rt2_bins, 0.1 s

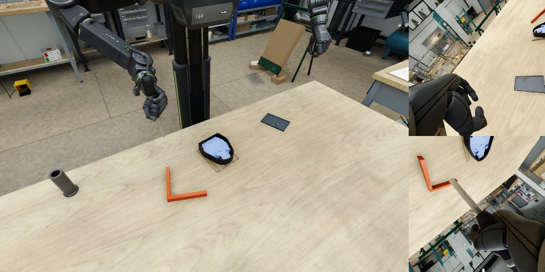R 481 -422 263, 74 -66 -13, 60 73 -33, 0, tips 29 54 86, 17 31 63, 5 31 63, -8 28 60, -19 28 57. L 429 311 262, 1 0 -100, -94 34 -1, 5, tips 14 -27 90, 15 -52 91, 6 -37 62, -8 -34 55, -18 -33 50. Base. Camera 947 -495 617, -63 34 -70, 49 87 -1

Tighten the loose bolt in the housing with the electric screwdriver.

0 132 145 128 129 129 139 255 128 128 128 128 128 128 128 128 128 128 128 128 128 128 128 128 128 128 128 128 128 238 128 128 128 128 128 128 128 128 128 128 128 128 128 128 128 128 128 128
